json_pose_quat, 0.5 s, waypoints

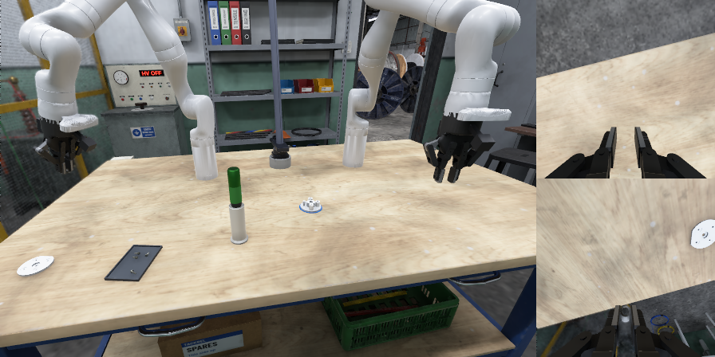R 340 -678 188, -18 -31 -93, 91 -42 -4, 13. L 579 300 171, 0 0 -100, -24 -97 0, 24. Camera 1072 -216 415, -91 13 -40, 16 99 -2
{"right": {"position": [0.340, -0.678, 0.188], "rotation": [0.083, 0.825, 0.534, -0.166], "gripper": 0.013}, "left": {"position": [0.579, 0.300, 0.171], "rotation": [0.001, -0.993, 0.119, 0.000], "gripper": 0.024}}

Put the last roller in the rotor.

{"right": {"position": [0.347, -0.588, 0.284], "rotation": [0.003, 0.835, 0.540, -0.103], "gripper": 0.000}}
